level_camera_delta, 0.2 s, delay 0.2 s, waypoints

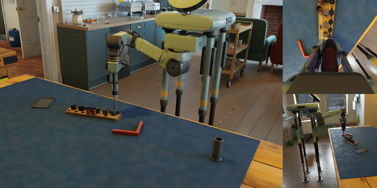R -132 529 1424, 0 100 0, 19 0 98, 30. Base. Camera 707, 1 37 93, 100 -2 0

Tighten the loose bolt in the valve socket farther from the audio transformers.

R500500500500547500470 B500501500
